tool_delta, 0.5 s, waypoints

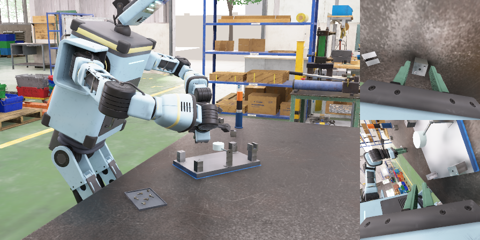R 61 392 1471, -14 50 85, 8 86 -50, 12. L 111 528 1943, 0 100 0, -24 0 -97, 47. Base. Camera 558, 0 22 97, 100 0 0

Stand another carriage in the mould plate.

R500500500500500500500 L500500506500500500460 B501500500
